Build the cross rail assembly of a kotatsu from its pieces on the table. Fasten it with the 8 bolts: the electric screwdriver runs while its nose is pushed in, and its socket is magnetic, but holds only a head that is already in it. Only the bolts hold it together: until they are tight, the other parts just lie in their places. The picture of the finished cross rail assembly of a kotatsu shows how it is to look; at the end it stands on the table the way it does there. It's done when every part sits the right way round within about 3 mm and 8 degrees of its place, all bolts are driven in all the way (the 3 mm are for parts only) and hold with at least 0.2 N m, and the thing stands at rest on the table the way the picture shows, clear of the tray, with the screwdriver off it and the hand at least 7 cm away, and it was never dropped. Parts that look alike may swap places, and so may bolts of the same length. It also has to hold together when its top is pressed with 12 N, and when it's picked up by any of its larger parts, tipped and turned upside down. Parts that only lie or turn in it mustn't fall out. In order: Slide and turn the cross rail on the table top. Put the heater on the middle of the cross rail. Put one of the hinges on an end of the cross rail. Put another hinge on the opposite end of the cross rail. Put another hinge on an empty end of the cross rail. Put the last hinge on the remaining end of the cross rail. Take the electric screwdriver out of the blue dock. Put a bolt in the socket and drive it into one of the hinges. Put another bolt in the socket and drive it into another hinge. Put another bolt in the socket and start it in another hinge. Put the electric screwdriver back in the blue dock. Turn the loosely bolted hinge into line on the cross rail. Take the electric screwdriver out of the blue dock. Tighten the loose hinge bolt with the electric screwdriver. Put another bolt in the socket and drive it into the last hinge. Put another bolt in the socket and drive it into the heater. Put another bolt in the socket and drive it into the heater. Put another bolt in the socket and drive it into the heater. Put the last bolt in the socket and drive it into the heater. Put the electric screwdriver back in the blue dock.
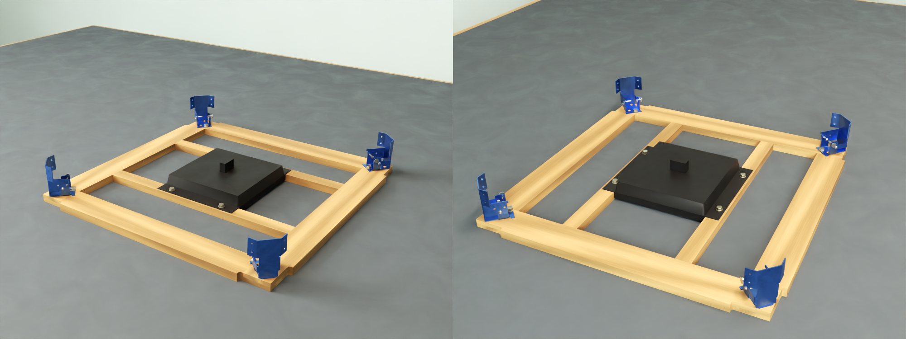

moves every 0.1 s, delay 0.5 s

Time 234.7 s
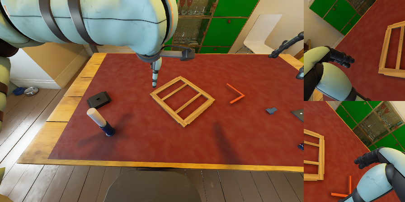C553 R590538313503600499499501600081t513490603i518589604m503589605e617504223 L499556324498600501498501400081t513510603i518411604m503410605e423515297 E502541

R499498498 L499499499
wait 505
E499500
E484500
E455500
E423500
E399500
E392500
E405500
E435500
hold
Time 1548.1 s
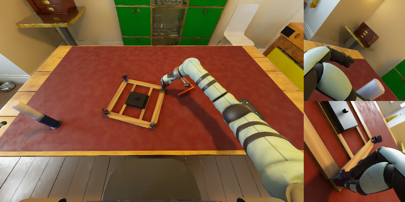C557 R520620362500598521400498508000t513536604i517544605m504544605e578587292 L358583285546506589589492455081t513511603i518411604m503410605e385562169 E500546

hold
hold
hold
hold
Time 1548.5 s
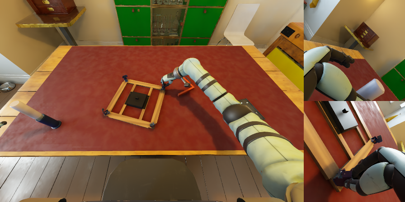C557 R520620362500598521400498508000t513536604i517544605m504544605e578587292 L358583285546506589589492455081t513511603i518411604m503410605e385562169 E500546

hold
hold
hold
hold
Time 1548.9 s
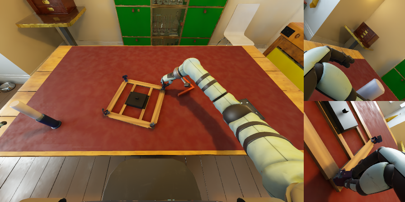C557 R520620362500598521400498508000t513536604i517544605m504544605e578587292 L358583285546506589589492455081t513511603i518411604m503410605e385562169 E500546

Rm500492496
hold
hold
hold
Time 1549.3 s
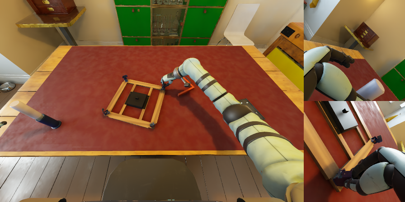C557 R520620362500598521400498508000t513536604i517544605m504544605e578587292 L358583285546506589589492455081t513511603i518411604m503410605e385562169 E500546

hold
hold
hold
hold
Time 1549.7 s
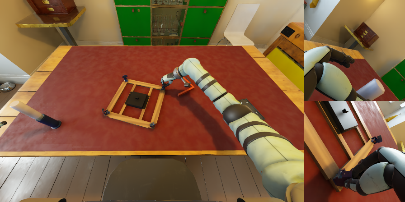C557 R520620362500598521400498508000t513536604i517544605m504544605e578587292 L358583285546506589589492455081t513511603i518411604m503410605e385562170 E500546

hold
Rt501517492
hold
hold
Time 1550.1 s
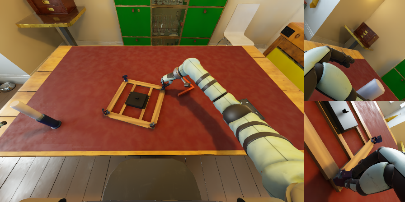C557 R520620362500598521400498508000t513536604i517544605m504544605e578587292 L358583285546506589589492455081t513511603i518411604m503410605e385562170 E500546

hold
hold
hold
hold
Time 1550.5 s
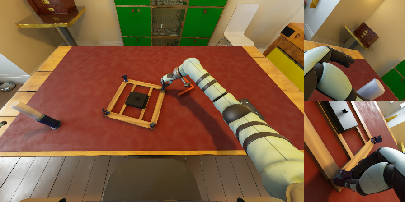C557 R520620362500598521400498508000t513536604i517544605m504544605e578587292 L358583285546506589589492455081t513511603i518411604m503410605e385562170 E500546

hold
hold
hold
hold
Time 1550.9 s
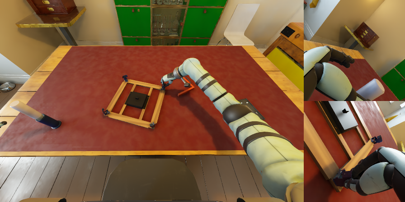C557 R520620362500598521400498508000t513536604i517544605m504544605e578587292 L358583285546506589589492455081t513511603i518411604m503410605e385562169 E500546

hold
hold
hold
hold
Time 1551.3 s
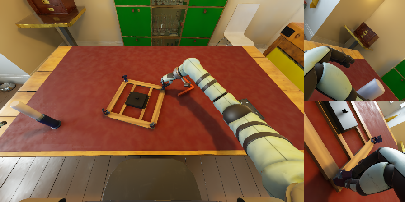C557 R520620362500598521400498508000t513536604i517544605m504544605e578587292 L358583285546506589589492455081t513511603i518411604m503410605e385562169 E500546

hold
hold
hold
hold
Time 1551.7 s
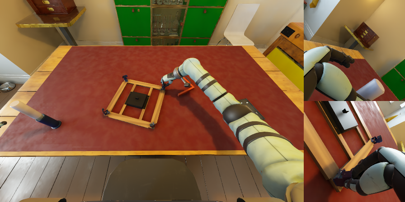C557 R520620362500598521400498508000t513536604i517544605m504544605e578587292 L358583285546506589589492455081t513511603i518411604m503410605e385562169 E500546

hold
Rm500491495
hold
hold
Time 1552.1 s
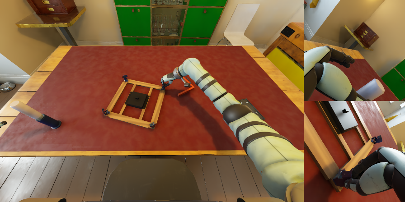C557 R520620362500598521400498508000t513536604i517544605m504544605e578587292 L358583285546506589589492455081t513511603i518411604m503410605e385562169 E500546

Rm502492495
hold
hold
R501498500
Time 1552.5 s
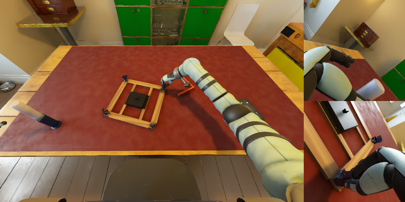C557 R520620362500598521400498508000t512536604i517544605m503544605e578587292 L358583285546506589589492455081t513511603i518411604m503410605e385562170 E500546

Rm500492496
hold
hold
hold
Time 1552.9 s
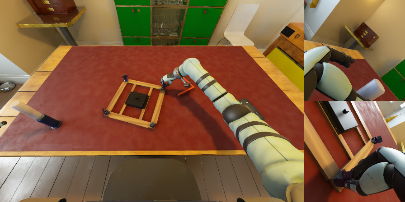C557 R520620362500598521400498508000t512536604i517544605m504544605e578587292 L358583285546506589589492455081t513511603i518411604m503410605e385562170 E500546

hold
hold
hold
hold
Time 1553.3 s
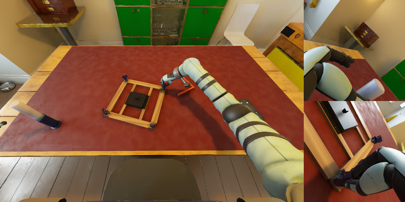C557 R520620362500598521400498508000t512536604i517544605m503544605e578587292 L358583285546506589589492455081t513511603i518411604m503410605e385562170 E500546

hold
hold
hold
hold
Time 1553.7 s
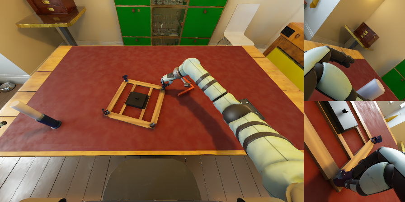C557 R520620362500598521400498508000t512536604i517544605m503544605e578587292 L358583285546506589589492455081t513511603i518411604m503410605e385562170 E500546

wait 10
R501498498504501499500
R501498496508501499500m501491495
R501499494510500499500
R500499493511500499500e506514488
R500498495509498499500
R501498497506494499500
R502498500504491500500
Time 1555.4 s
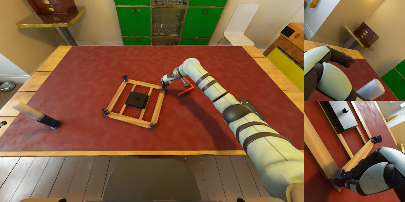C557 R520620361501597525400499508000t512536604i517544605m503544605e580589290 L358583285546506589589492455081t513511603i518411604m503410605e385562169 E500546

R502498501502489500500
R502498501500487500500
R502498502500487500500
R502498502500488500500
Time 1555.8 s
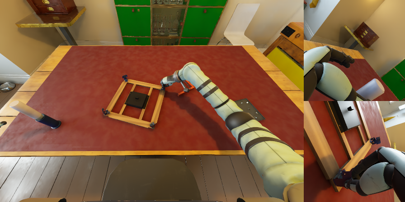C557 R520619359501592538400499505000t513536604i517544605m504544605e582593286 L358582285546506589589492455081t513511603i518411604m503410605e385562169 E500546

R502498502500488500500
R502498502500487500500
R501498502500487500500
R501498502500488500500
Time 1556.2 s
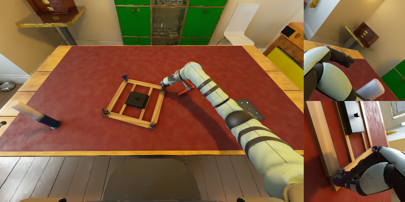C557 R520620360494591540401499487000t513536604i517544605m504543605e580590288 L358582285546506589589492455081t513511603i518411604m503410605e385562169 E500546

R501498503500488500500
R501498503500488500500
R501498502500488500500
R501498501500489500500
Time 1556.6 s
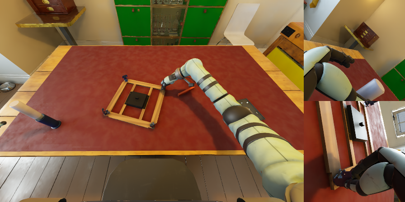C557 R521620362486591538405499468000t513536604i517544605m504543605e577587292 L358582285546506589589492455081t513511603i518411604m503410605e385562169 E500546

R501498501500491500500
R501498500500494500500
hold
hold
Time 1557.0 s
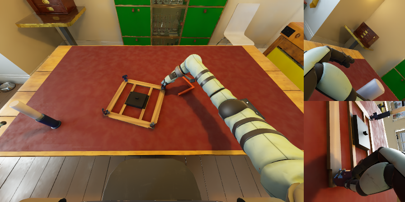C557 R520620364479591535413499451000t513536604i517544605m504543605e571582297 L358582285546506589589492455081t513511603i518411604m503410605e385562169 E500546

hold
hold
hold
hold
